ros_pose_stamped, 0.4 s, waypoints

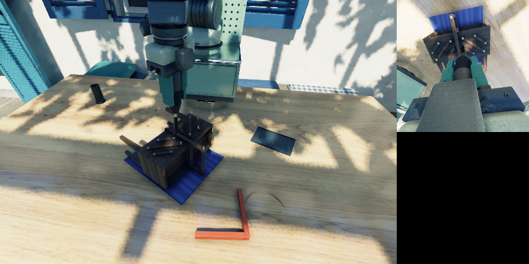R 436 -46 271, 0 0 -100, 87 -49 0, 32. Camera 816 61 502, -74 -9 -66, -14 99 1
pose: {position: {x: 0.4365, y: -0.0456, z: 0.2706}, orientation: {x: 0.863, y: 0.505, z: -0.001, w: 0.002}}
gripper: {position: 0.0323}

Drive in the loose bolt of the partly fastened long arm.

pose: {position: {x: 0.4484, y: -0.0296, z: 0.2737}, orientation: {x: 0.863, y: 0.506, z: -0.001, w: 0.002}}
gripper: {position: 0.0224}
